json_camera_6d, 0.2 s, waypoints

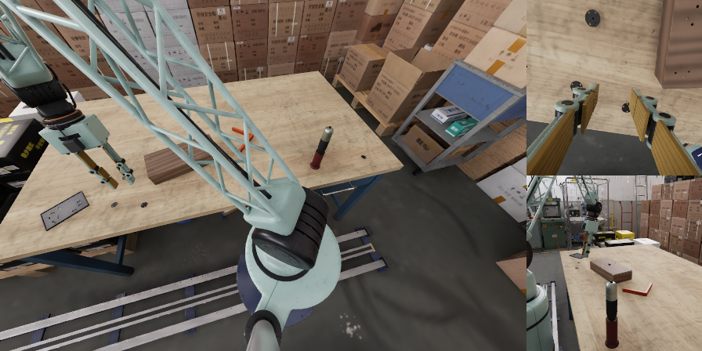R -555 18 683, 12 74 66, 95 -28 15, 52. Base. Camera 668, 0 -57 -82
{"arm": {"position": [-0.555, 0.018, 0.683], "rotation": [-0.299, -0.612, 0.732, 0.947, -0.283, 0.150], "gripper": 0.052}, "base": [0.000, 0.000, 0.000]}

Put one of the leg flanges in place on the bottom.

{"arm": {"position": [-0.583, 0.054, 0.669], "rotation": [-0.440, -0.673, 0.594, 0.896, -0.374, 0.240], "gripper": 0.051}, "base": [0.000, 0.000, 0.000]}
